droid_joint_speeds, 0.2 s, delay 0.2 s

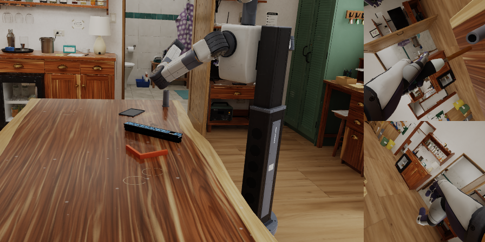R joints 66 84 -76 125 20 -48 66, 559 -382 267, 46 -15 -88, 89 3 46, 21, tips 17 22 106, 17 72 107, 6 43 74, -10 40 66, -21 39 60. L joints 53 15 -53 100 13 -65 -42, 673 3 286, 87 30 -39, -25 95 17, 0, tips 66 -96 78, 21 -32 80, 6 -27 64, -11 -25 55, -27 -28 48. Torso joints 707. Base. Camera -1004 1627 574, 64 -72 -28, -73 -68 5

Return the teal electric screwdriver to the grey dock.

[0.00, 0.01, 0.00, 0.00, 0.00, 0.01, 0.00, 0.77, 0.000, 0.000, 0.000, 0.000, 0.000, 0.000, 0.000, 0.000, 0.000, 0.000, 0.000, 0.000, 0.000, 0.000, 0.000, -0.06, -0.01, -0.04, -0.05, -0.08, 0.08, 0.03, 1.00, 0.000, 0.000, 0.000, 0.000, 0.000, 0.000, 0.000, 0.000, 0.000, 0.000, 0.000, 0.000, 0.000, 0.000, 0.000, 0.000, 0.000, 0.000, 0.00]
